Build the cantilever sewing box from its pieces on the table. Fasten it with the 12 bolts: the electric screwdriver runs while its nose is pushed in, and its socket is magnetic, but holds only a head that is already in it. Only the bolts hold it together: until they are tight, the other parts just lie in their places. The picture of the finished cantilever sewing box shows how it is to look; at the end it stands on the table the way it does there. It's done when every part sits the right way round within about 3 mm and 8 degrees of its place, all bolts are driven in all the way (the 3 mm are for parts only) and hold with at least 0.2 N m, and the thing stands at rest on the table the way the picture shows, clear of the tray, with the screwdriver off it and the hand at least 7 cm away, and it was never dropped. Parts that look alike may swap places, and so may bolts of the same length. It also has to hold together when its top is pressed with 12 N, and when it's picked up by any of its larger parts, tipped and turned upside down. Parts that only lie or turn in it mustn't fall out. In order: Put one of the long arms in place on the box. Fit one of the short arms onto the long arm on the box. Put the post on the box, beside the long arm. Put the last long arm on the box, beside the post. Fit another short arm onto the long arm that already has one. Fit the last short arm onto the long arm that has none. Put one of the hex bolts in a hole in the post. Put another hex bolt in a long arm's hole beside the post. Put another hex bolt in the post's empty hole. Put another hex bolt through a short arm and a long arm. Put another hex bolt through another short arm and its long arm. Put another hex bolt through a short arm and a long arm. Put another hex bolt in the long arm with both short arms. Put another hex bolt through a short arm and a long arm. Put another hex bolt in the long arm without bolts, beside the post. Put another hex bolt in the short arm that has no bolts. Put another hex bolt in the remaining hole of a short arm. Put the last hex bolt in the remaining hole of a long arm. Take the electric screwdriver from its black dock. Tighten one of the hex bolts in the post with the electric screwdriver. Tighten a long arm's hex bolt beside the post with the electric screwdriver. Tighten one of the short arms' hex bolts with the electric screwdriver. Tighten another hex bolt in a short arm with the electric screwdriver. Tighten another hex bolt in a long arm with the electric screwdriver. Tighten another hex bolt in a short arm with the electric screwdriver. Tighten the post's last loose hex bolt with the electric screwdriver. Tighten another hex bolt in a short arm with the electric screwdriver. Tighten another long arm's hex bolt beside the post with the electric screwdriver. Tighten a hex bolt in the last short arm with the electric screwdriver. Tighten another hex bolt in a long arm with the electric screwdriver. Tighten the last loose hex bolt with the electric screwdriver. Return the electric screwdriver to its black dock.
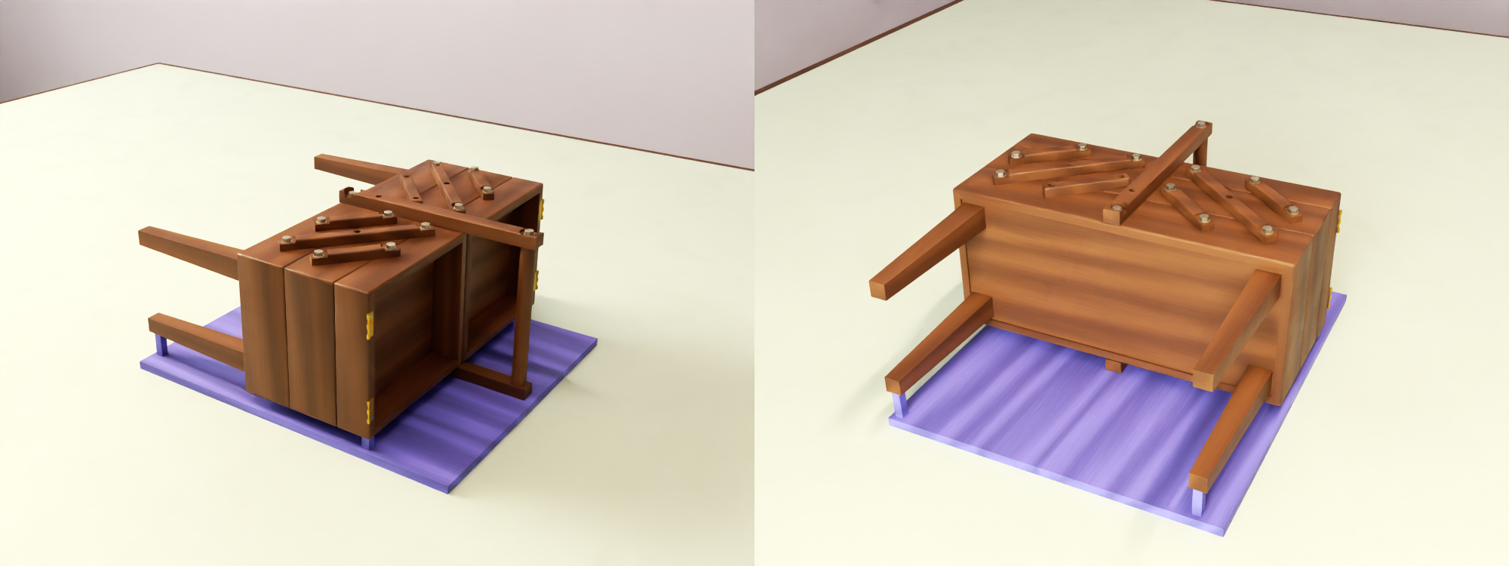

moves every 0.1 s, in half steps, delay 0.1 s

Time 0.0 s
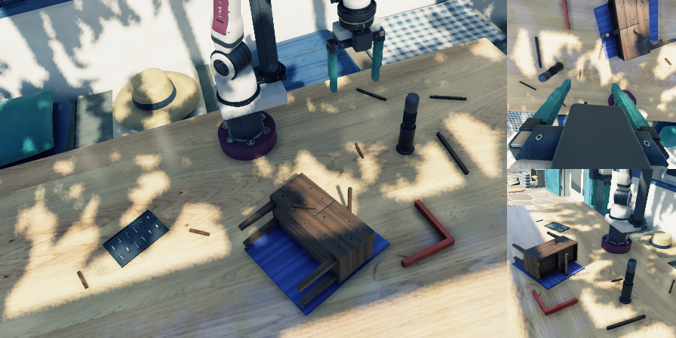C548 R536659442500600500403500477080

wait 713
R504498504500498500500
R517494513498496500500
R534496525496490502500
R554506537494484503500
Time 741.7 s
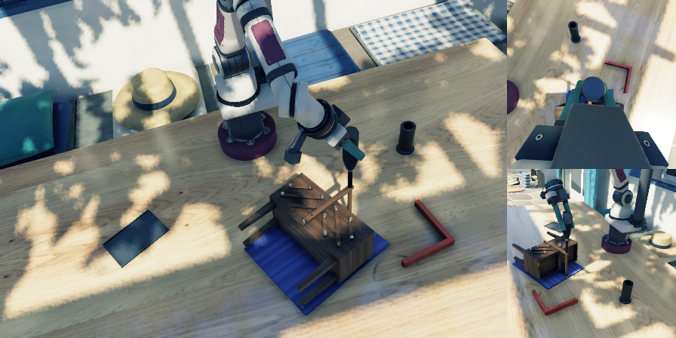C548 R531681415546584528552501414032

R500502500500494500500
R500498500498494500500
R500496500498496500500
R500492500
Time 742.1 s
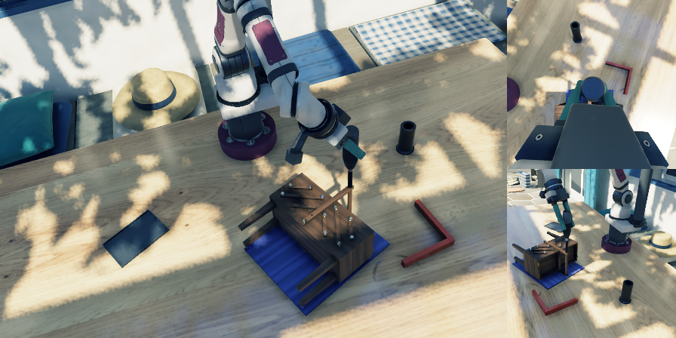C548 R531680415545584530555501416032

R500490500
R500488500
hold
hold
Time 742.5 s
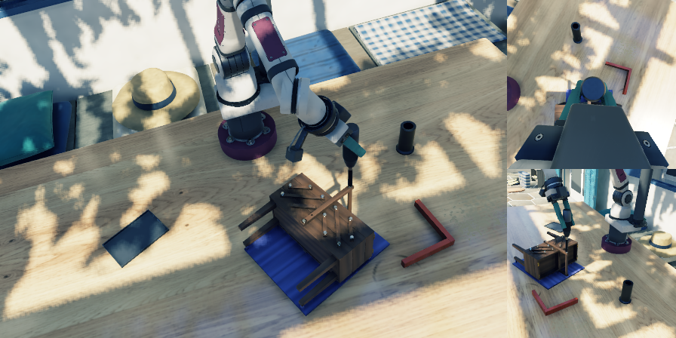C548 R531678415545585529555500416032

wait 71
R495494492500502500500
R488484481500506500500
R477482466500512500500
R465490447500518500500
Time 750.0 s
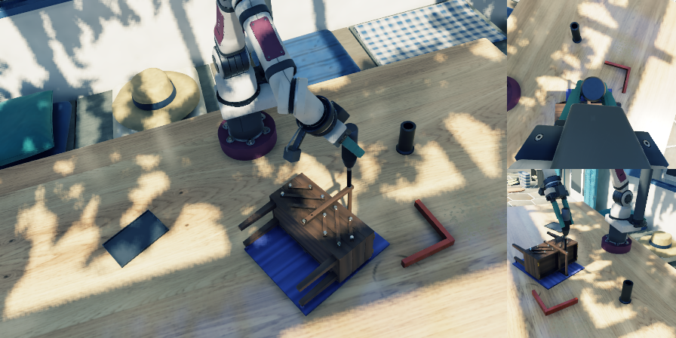C548 R530677413545584529553500415032

R463496443500520500500
R468500453500516502500
R479504468500512502500
R490510483
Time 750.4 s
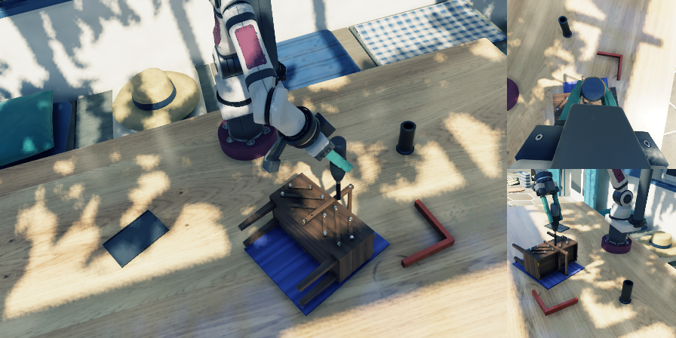C548 R523676403548584523542501409032

R495510494
hold
hold
hold
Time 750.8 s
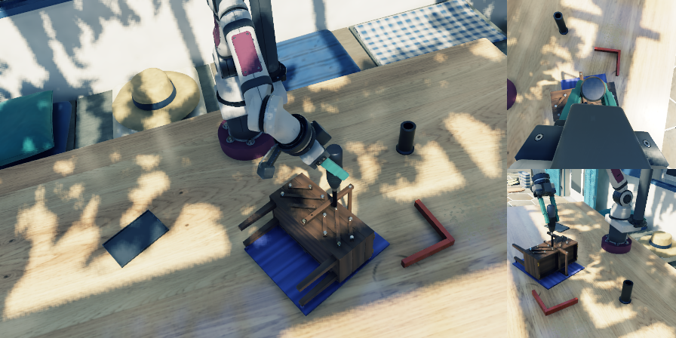C548 R522677400548585522540501408032

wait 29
R500500500
R502502500
R502504502
R500506502
R500504500
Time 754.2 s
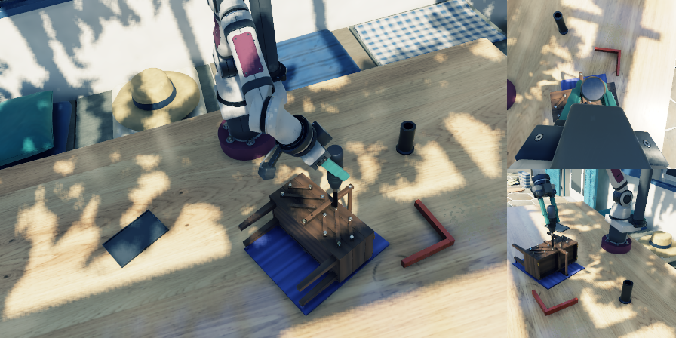C548 R522678401548585522540501408032

hold
R502500500
R502500500
R502500500
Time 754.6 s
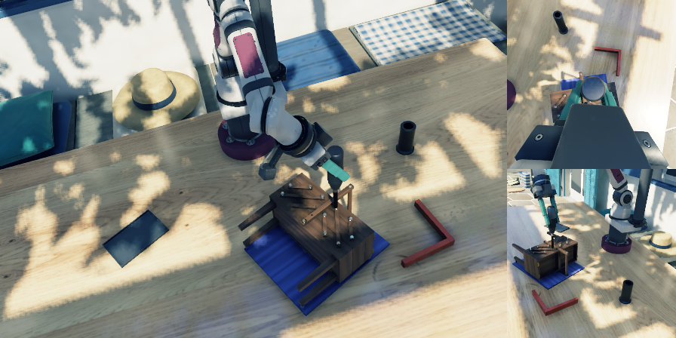C548 R522679401548585522540501408032

R502500498
R500502498
R500508500
R500512500
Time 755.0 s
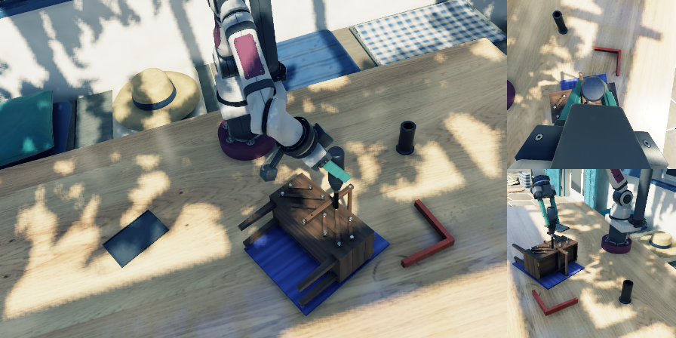C548 R522680401548585522540501408032

hold
hold
R500506500
hold
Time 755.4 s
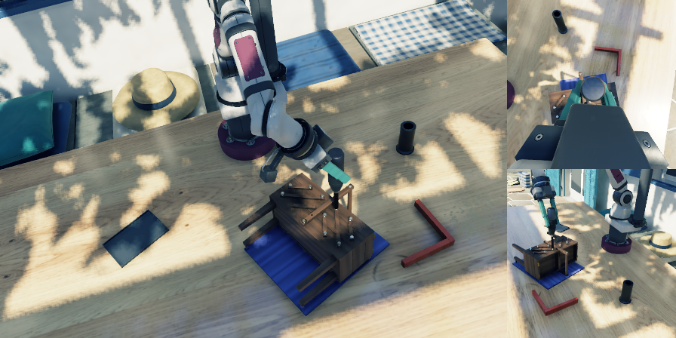C548 R522680400548585522540501408032

hold
hold
R500506500498500500500
hold
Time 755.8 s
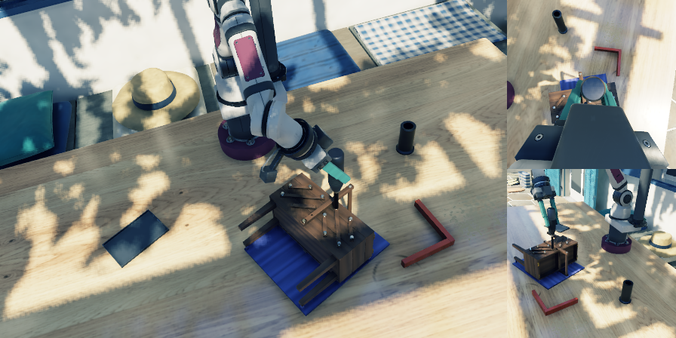C548 R522680400548585522540501408032

hold
hold
hold
hold
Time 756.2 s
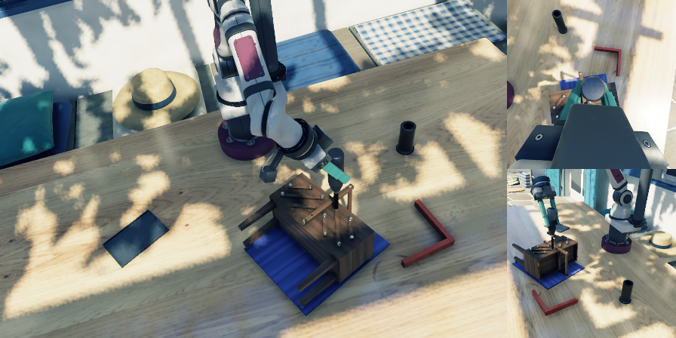C548 R522680401549585522540501408032

hold
hold
hold
hold
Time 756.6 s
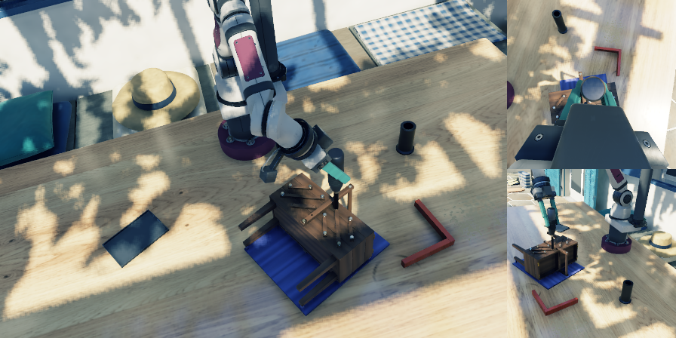C548 R522680401549585522540501408032

hold
hold
hold
hold
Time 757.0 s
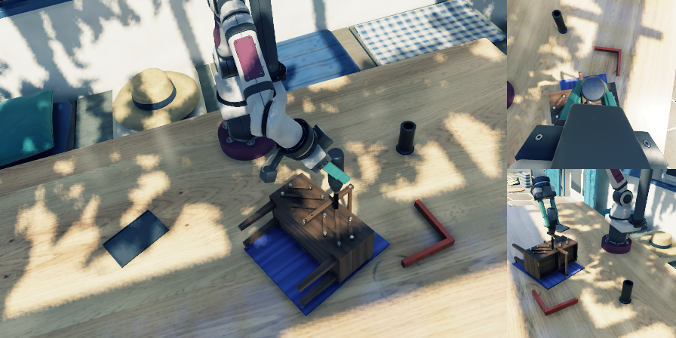C548 R522680401549585522540501408032

hold
hold
hold
hold
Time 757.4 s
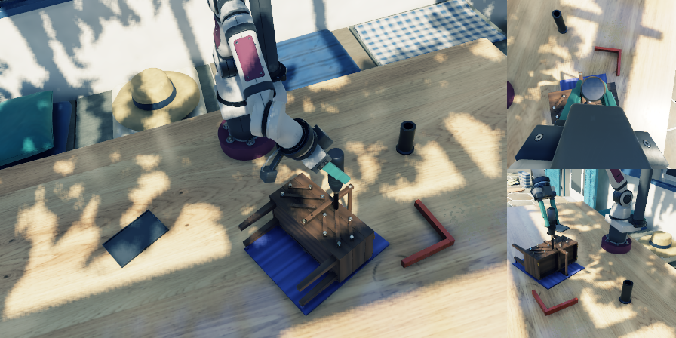C548 R522680401549585522540501408032

hold
hold
hold
hold
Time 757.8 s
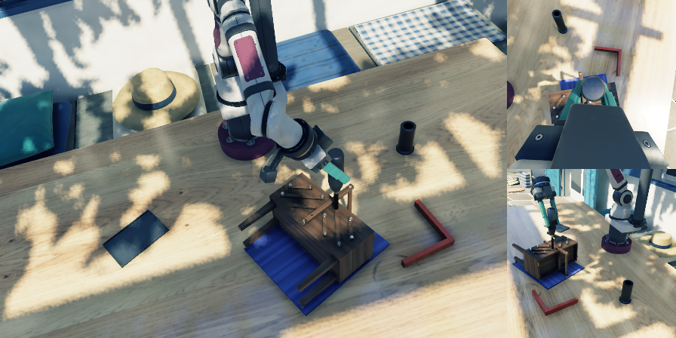C548 R522680401548585522540501408032

R500506500
hold
hold
hold
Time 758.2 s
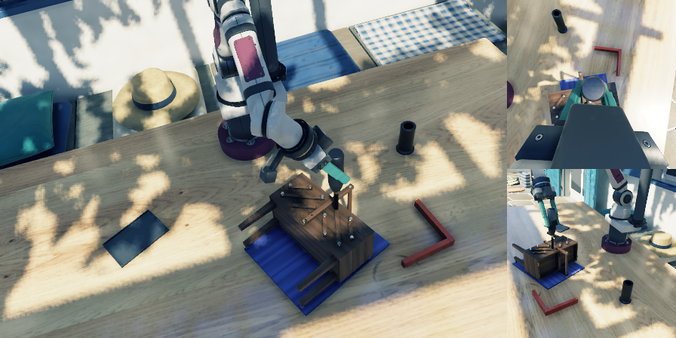C548 R522681401549585522540501408032

hold
hold
R500506500
hold
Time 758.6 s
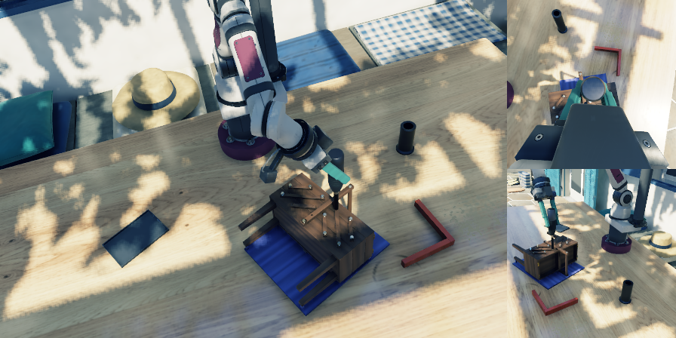C548 R522681401549585522540501408032

hold
hold
hold
hold
